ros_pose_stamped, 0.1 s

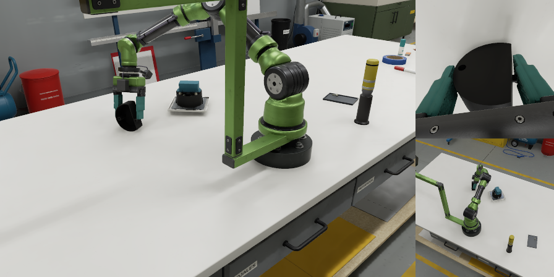R 447 226 807, -18 22 -96, -88 -46 6, 71. Camera -573 751 1269, 69 -58 -44, -65 -76 -2
pose: {position: {x: 0.4473, y: 0.2262, z: 0.8071}, orientation: {x: -0.844, y: 0.516, z: 0.136, w: 0.049}}
gripper: {position: 0.0711}

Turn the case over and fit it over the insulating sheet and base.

pose: {position: {x: 0.4488, y: 0.2223, z: 0.8028}, orientation: {x: -0.818, y: 0.507, z: 0.251, w: 0.107}}
